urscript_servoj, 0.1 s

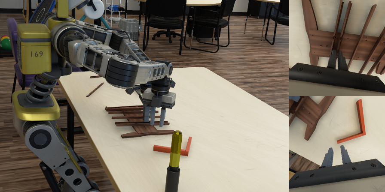R joints 97 81 -108 125 -96 80 -5, 330 -329 871, -1 0 -100, 77 -64 -1, 24. L joints 78 -9 -101 75 -99 77 -104, 374 -124 796, 0 -1 -100, 17 99 -1, 8. Torso joints 379. Base. Camera -263 -1587 1481, 37 86 -34, 93 -37 7
servoj([1.6847, 1.4157, -1.8936, 2.1861, -1.6825, 1.3912, -0.0928]) # right
rq_move(198) # right
servoj([1.3610, -0.1570, -1.7707, 1.3071, -1.7347, 1.3498, -1.8078]) # left
rq_move(237) # left
set_torso([0.379])
set_base([0.000, 0.000, 0.0000])

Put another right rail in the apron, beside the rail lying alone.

servoj([1.3980, -0.1381, -1.7437, 1.3497, -1.7109, 1.3808, -1.7862]) # left
rq_move(235) # left
